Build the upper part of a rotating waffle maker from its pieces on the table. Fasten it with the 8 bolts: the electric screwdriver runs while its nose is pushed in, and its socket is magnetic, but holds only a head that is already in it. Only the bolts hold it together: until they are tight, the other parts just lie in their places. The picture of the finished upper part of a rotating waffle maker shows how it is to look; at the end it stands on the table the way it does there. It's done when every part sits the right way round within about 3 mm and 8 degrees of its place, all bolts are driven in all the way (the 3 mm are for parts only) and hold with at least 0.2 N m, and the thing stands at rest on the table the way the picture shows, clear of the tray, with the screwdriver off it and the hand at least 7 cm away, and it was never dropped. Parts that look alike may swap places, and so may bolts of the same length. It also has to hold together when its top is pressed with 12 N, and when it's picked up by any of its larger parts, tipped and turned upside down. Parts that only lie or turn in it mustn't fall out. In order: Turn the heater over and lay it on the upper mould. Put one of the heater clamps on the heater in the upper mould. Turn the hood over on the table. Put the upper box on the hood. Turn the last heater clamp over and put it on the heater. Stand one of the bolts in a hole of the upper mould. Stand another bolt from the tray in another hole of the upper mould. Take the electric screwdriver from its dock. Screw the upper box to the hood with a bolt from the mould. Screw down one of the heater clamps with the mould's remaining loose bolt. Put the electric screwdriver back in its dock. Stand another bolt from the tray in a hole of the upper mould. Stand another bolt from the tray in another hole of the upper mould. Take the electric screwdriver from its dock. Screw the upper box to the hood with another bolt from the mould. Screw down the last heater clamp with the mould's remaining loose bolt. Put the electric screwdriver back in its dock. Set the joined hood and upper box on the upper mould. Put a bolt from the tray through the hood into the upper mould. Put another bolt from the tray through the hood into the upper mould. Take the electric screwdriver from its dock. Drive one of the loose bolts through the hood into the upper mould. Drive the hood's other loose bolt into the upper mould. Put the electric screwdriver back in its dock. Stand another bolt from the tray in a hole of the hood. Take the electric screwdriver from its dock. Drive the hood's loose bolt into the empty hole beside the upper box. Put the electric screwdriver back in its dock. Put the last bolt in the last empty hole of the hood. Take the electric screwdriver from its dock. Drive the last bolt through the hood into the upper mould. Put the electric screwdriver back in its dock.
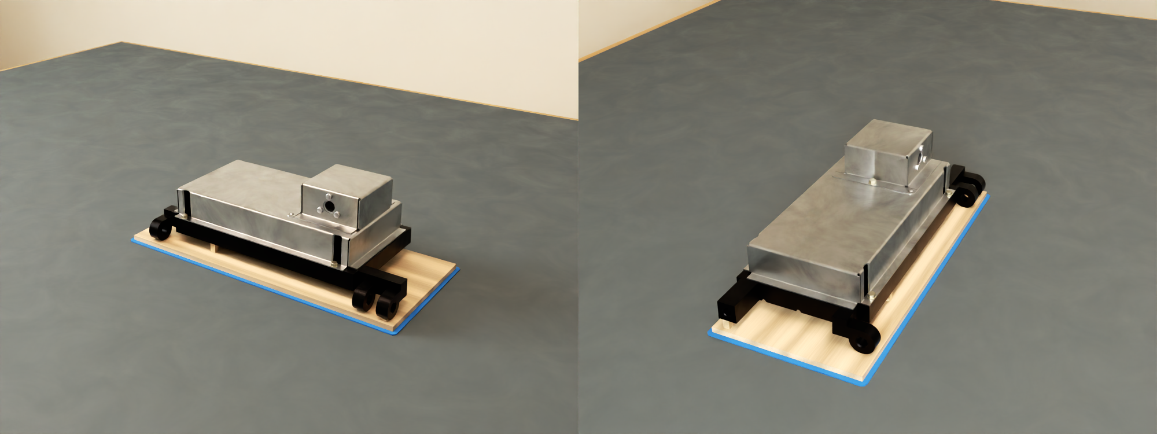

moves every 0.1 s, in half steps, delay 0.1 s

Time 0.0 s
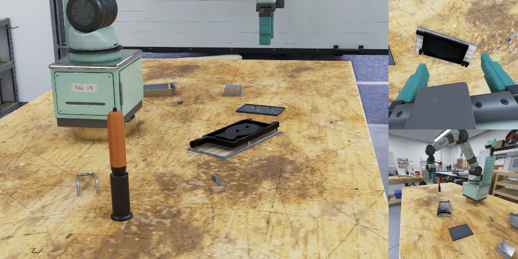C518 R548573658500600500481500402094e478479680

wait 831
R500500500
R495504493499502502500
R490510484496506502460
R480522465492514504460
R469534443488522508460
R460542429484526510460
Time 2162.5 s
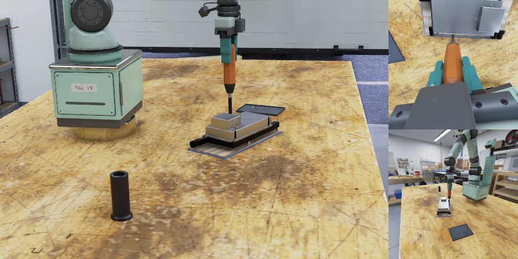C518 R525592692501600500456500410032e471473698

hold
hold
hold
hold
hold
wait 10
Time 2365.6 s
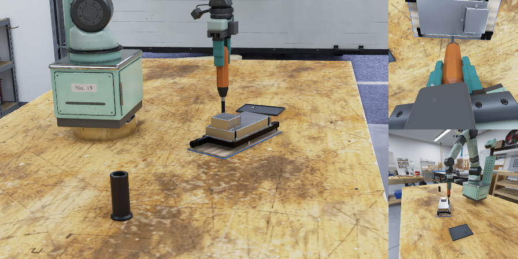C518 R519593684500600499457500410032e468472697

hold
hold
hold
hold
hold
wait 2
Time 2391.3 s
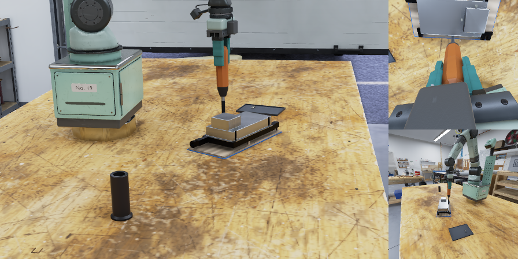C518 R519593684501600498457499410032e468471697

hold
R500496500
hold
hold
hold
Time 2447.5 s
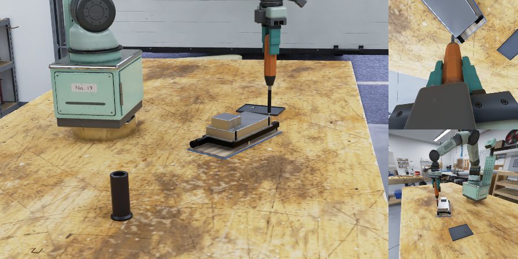C518 R555585684500600500467500594032e489488713

hold
hold
hold
hold
hold
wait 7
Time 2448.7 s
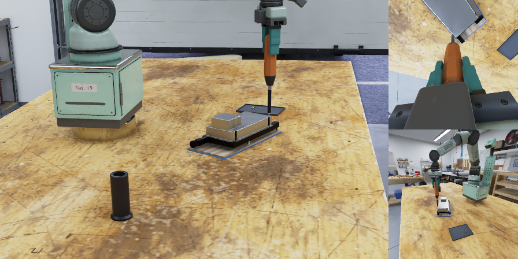C518 R555585684500600500467500594032e489488713

hold
hold
hold
hold
hold
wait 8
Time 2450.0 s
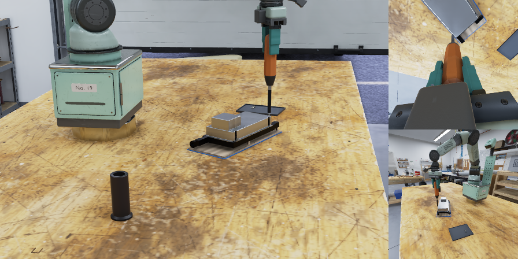C518 R555585684500600500467500594032e489488713

hold
hold
hold
hold
hold
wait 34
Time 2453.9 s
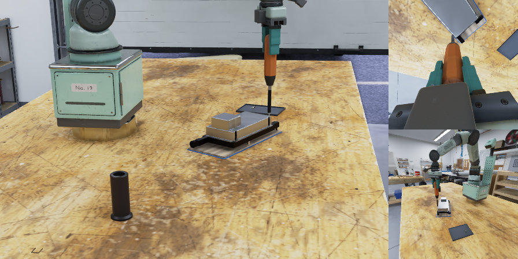C518 R555585684500600500467500594032e489488713

R500500500
R503504500
R506510499
R506522499
R506530499
R504528501
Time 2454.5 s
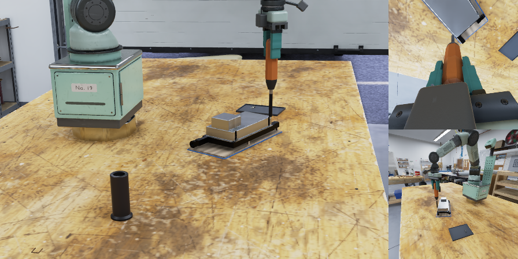C518 R556591684500600500467500594032e491491713

R502520501
hold
R500500500
hold
hold
hold
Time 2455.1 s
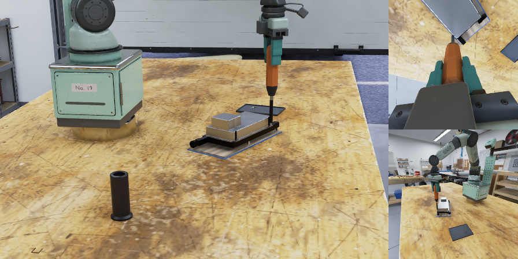C518 R556593684500600500467500594032e493492713

hold
R500498500
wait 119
R499498502
R496498502
hold
R499496502
hold
hold
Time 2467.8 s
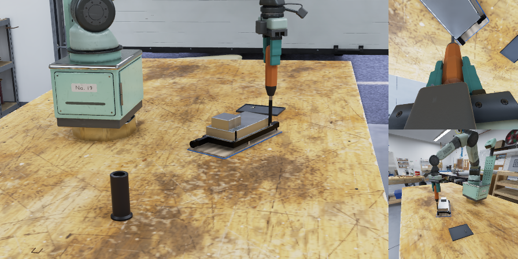C518 R555593684500600500467500594032e492492714

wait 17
R499502502
R499504502
R499504502
R500502500
R501504498
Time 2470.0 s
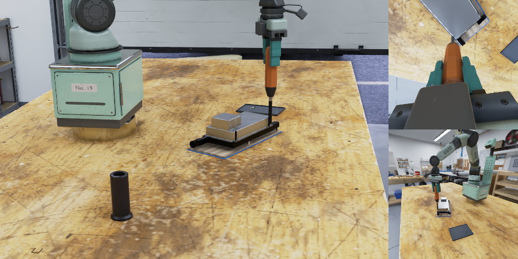C518 R555594684500600499467500594032e493492714

R501504498
R500504500
R500498500
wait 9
R497500500
R496500499
hold
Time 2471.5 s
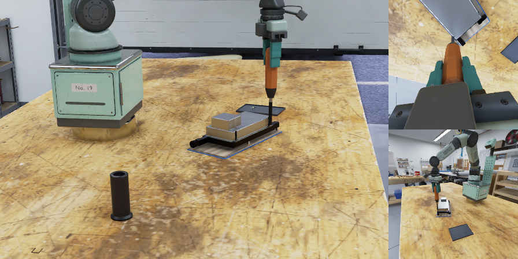C518 R555595684501600500467500594032e493492713

hold
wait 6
R502500501
R505500504
R505500504
hold
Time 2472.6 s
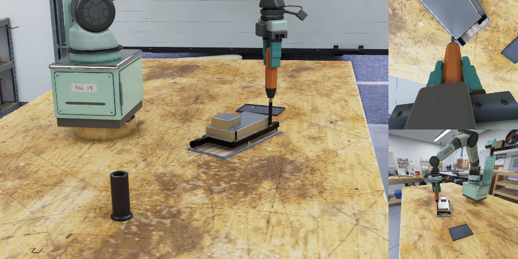C518 R556595684500600499467501594032e493493714

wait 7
R498502499
hold
R498504499
R500508500
R500510500
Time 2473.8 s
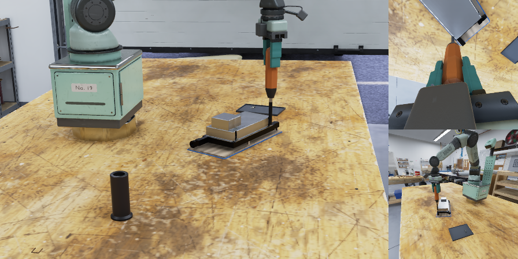C518 R555595684500600499467501594032e493493714

R500510500
hold
hold
hold
hold
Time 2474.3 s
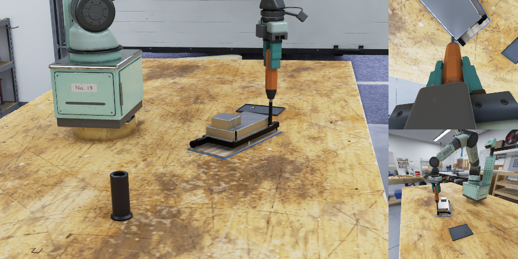C518 R556596684500600499467500594032e493493714

hold
R500508500
hold
hold
hold
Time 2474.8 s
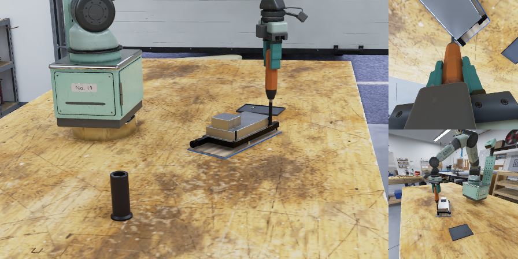C518 R556596684500600500467500594032e494493714

hold
hold
hold
hold
R500508500
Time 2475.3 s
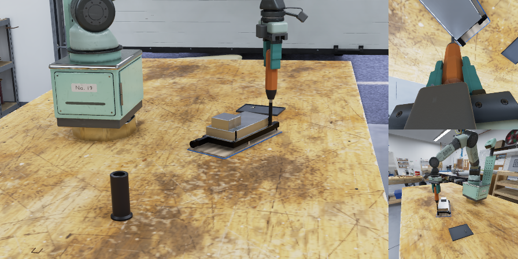C518 R556596684500600500467500594032e494493714

R497508500
hold
hold
hold
hold
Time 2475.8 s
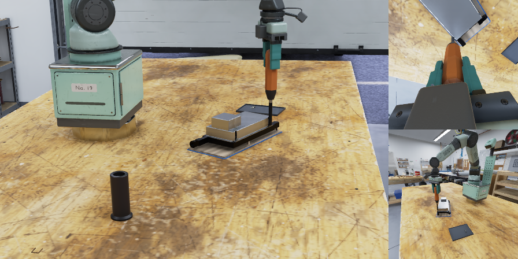C518 R555596684500600499467501594032e493493714

hold
hold
hold
hold
hold
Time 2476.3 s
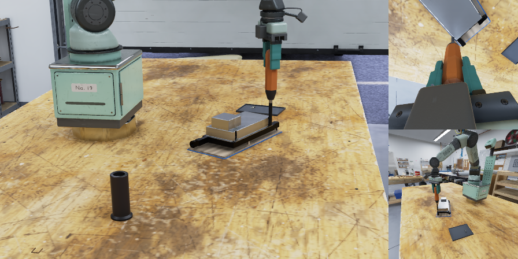C518 R555596684500600499467501594032e493493714

hold
hold
hold
hold
hold
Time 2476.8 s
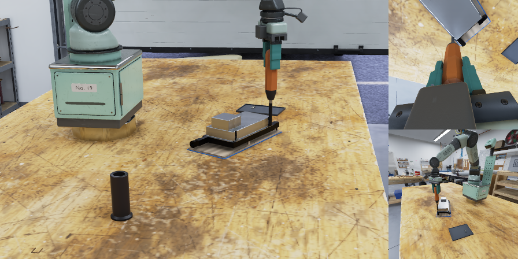C518 R555596684500600499466501594032e493493714

hold
hold
hold
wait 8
R498502499
R500496500
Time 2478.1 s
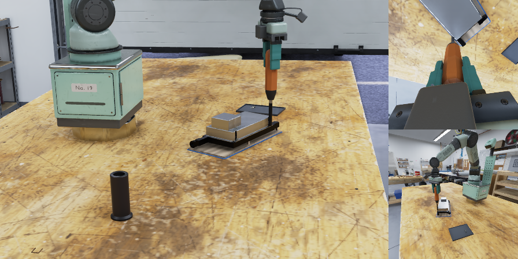C518 R555596684500600500467501594032e493493714

R500490500
R500484500
R500470500
R503458500
R503456500
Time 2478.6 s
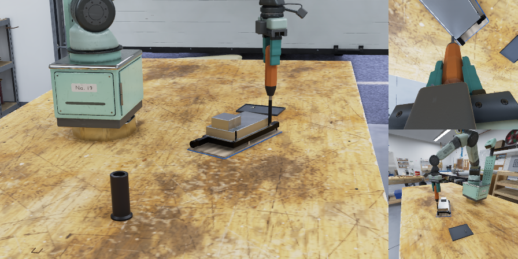C518 R556590684500600500467500594032e492491714

R499462502
R499474502
hold
hold
hold
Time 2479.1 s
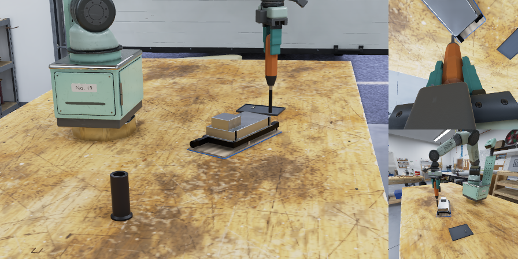C518 R555586684500600500467500594032e489489714

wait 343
R497494497500502500500
R492488491500506500500
R482480475500512500500
R467476455500520500500
R451476439500526500500
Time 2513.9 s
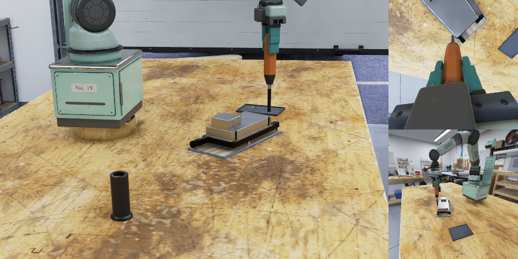C518 R551582679500600500475500597032e487486712

R442482429500532500500
R437490422500534500500
R437498419500534500500
R440504425500534500500
R445514431500532500500
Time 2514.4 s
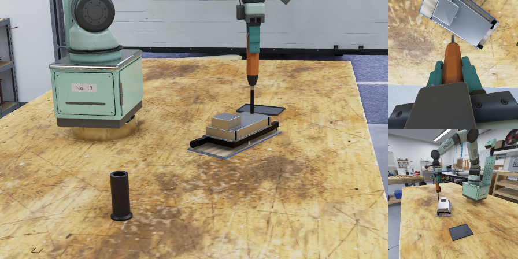C518 R537581662500600500502500600032e482480705

R456518446499524502500
R471518463499516502500
R486512483500508500500
R494504492500504500500
hold
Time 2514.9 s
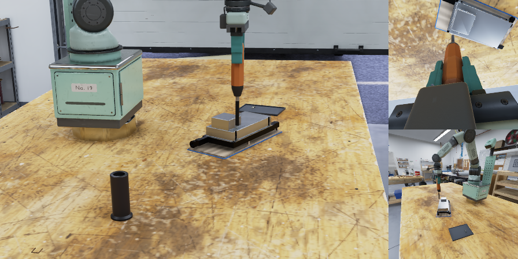C518 R528585651500600500519500598032e483481701

hold
R502498501
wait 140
R501498498500502500500
R503500497500506500500
R503506497500512500500
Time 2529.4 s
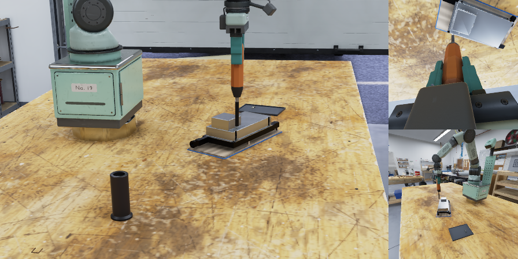C518 R529585651500600500521500598032e483481701

R503514497500516500500
R503520497500516500500
R501528498500512500500
R500528500
R500522500500502500500
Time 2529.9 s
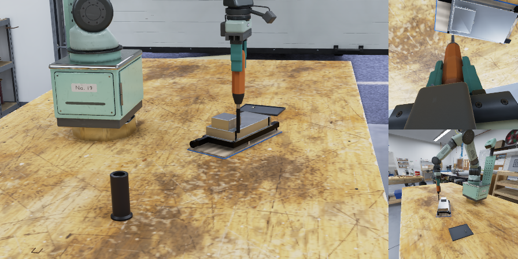C518 R529592650500600500532500595032e487485701

R501512498500502500500
hold
R500500500
hold
hold
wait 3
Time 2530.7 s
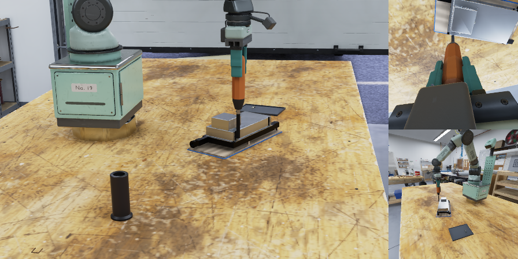C518 R529594650500600500532500595032e488486701

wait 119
R499498502
R498498506499500502500
hold
hold
hold
hold
hold
hold
hold
hold
hold
hold
hold
hold
hold
hold
hold
hold
hold
hold
hold
hold
hold
R499498502
R499500502
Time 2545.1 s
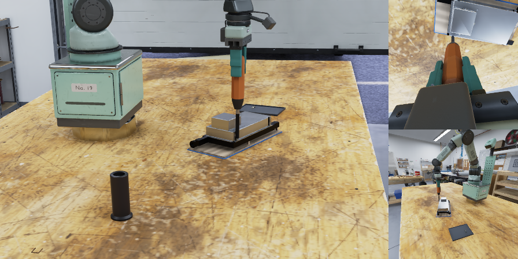C518 R529594651499600499532501595032e488485702

R500500500
R500500500
R500500500
R500500500
R500502500
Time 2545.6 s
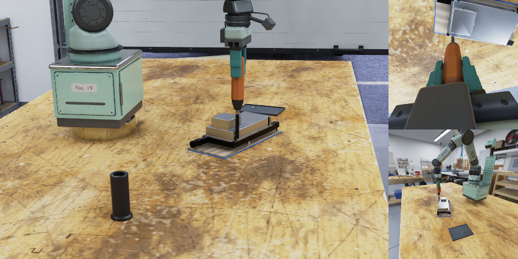C518 R529594651500600499532501595032e488486702

R500502500
R500498500
hold
hold
hold
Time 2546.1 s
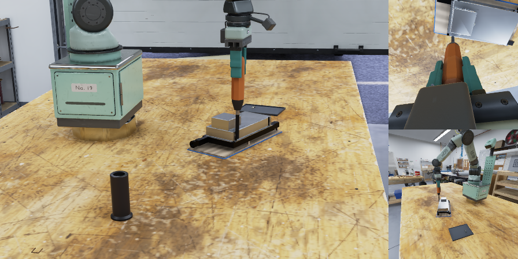C518 R529594651499600499532501595032e488486702

hold
hold
hold
hold
hold
hold
hold
hold
R499500502
hold
hold
R500498500
hold
R500500500
hold
R500498500
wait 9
R499498502
R497498503
R497500503502500501500
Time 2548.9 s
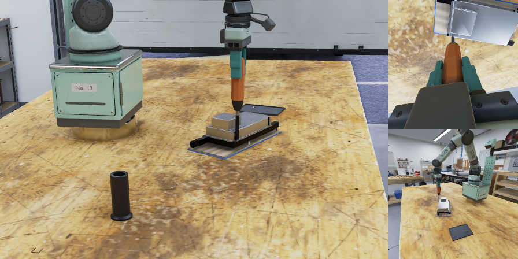C518 R529595651500600499532501595032e488486702

hold
hold
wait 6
R501500498
R503498497
R503498497
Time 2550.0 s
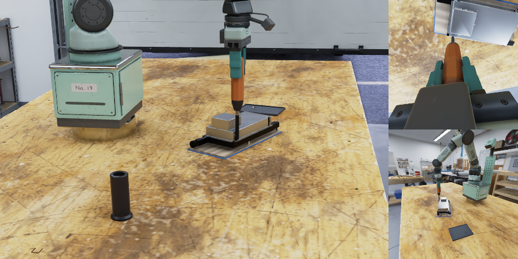C518 R529595651499600499532501595032e489486702

hold
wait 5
R500500500
R499502502
hold
R497506503
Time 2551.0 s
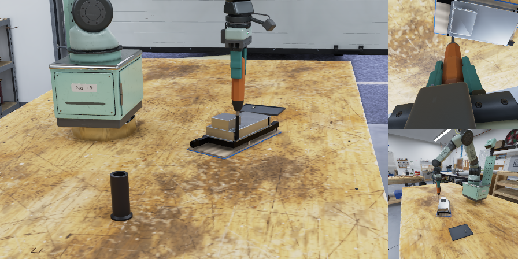C518 R529595651499600499532501595032e489486702

R499508502
R499510502
hold
R499508502
hold
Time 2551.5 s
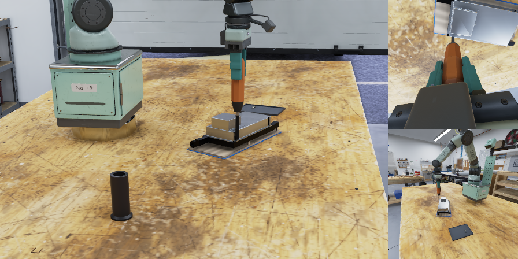C518 R529596651499600499532501595032e489486702

hold
R498506499
hold
R500508500
hold
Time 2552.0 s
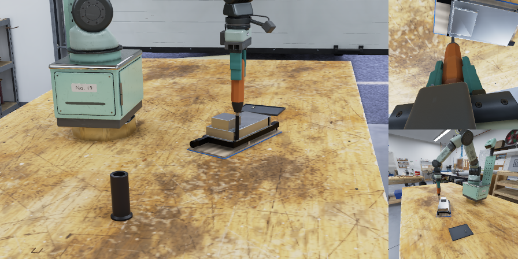C518 R529596651499600500532501595032e489487701

hold
hold
hold
R499506502
hold
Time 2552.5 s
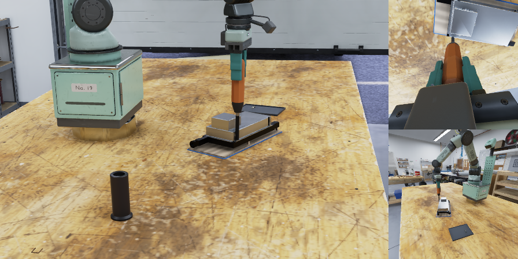C518 R529596651499600499532501595032e489487701

hold
hold
R499508502
hold
hold
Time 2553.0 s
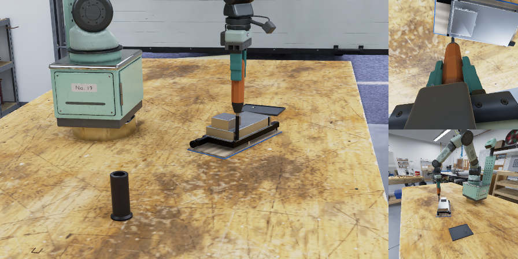C518 R529596651499600499532501595032e489487701

hold
hold
R499508502
hold
hold
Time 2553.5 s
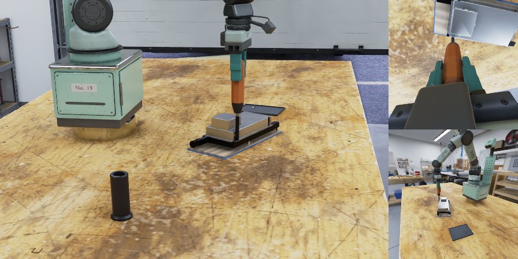C518 R529596651499600499532501595032e490487701

hold
hold
hold
R500498500
R500498500500502500500
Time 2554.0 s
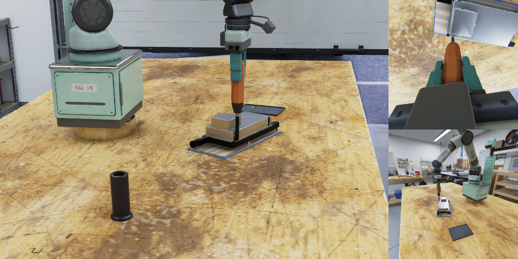C518 R529596651499600499532501595032e489486701

hold
hold
hold
hold
hold
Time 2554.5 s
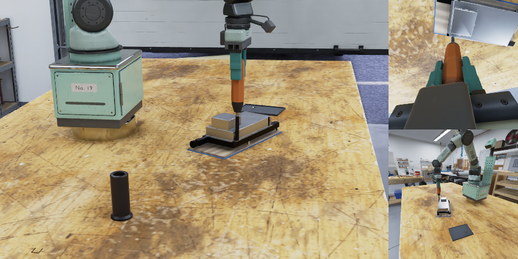C518 R529596651500600499532501595032e489486701

hold
hold
hold
hold
hold
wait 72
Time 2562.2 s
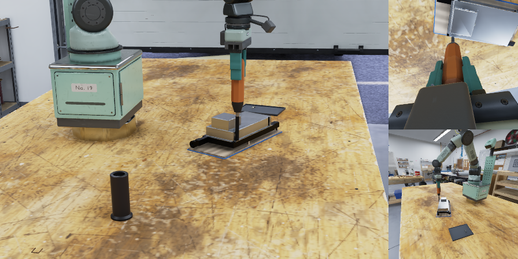C518 R529596651500600499532501595032e489486701

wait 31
R500500500
R500494500
R500486500
R500476500
R500462500
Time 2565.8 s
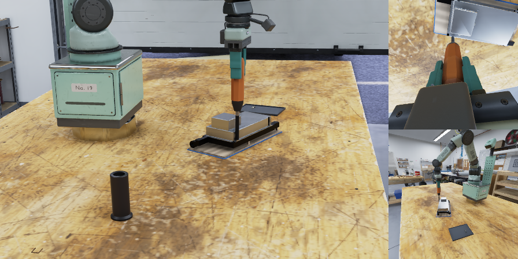C518 R529593651499600499532501595032e488485702

R502460501
R502464501
R502476501
hold
R501494498
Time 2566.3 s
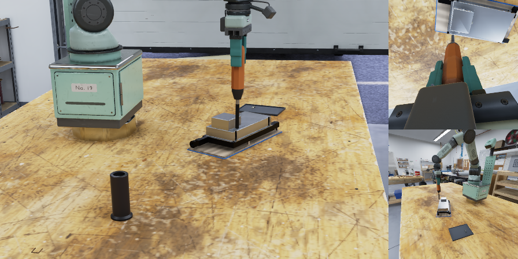C518 R529587651499600499532501595032e485483703

hold
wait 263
R498492496500498500500
R492484488500496500500
R482470472500490500500
R468458453500482500500
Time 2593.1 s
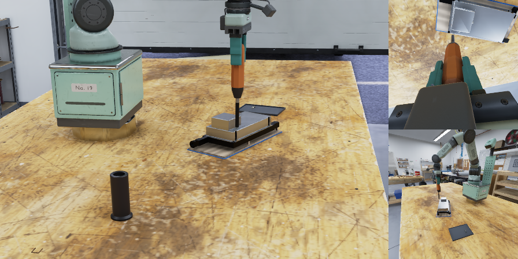C518 R527584649499600499529501596032e483481701

R458450437500476500500
R450452425500474500500
R444460420500472500500
R439466414500470500500
R442472413500470500500
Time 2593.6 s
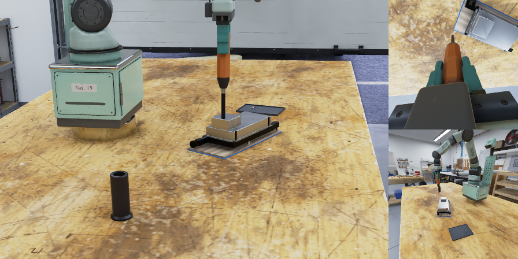C518 R514573630500600499505501600032e475475690

R443474409500472500500
R443476409500472500500
R443480412500472500500
R439482411500470500500
R438486415500470500500
